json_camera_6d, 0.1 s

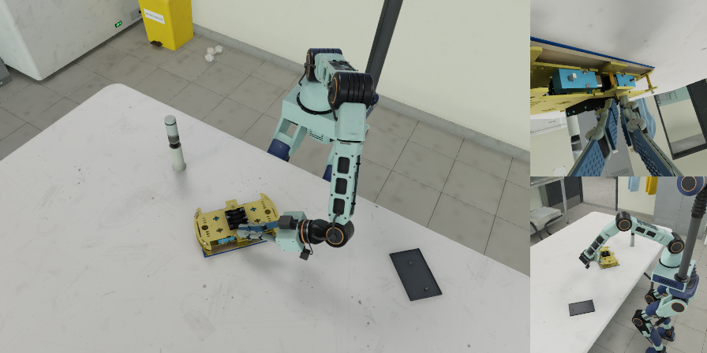R -58 157 1165, -88 6 48, -29 73 -62, 6. Base. Camera 1830, 3 -63 -77
{"arm": {"position": [-0.058, 0.157, 1.165], "rotation": [0.382, 0.680, 0.625, -0.290, 0.731, -0.618], "gripper": 0.006}, "base": [0.000, 0.000, 0.000]}

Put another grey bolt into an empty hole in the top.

{"arm": {"position": [-0.059, 0.159, 1.167], "rotation": [0.386, 0.676, 0.628, -0.290, 0.735, -0.613], "gripper": 0.005}, "base": [0.000, 0.000, 0.000]}
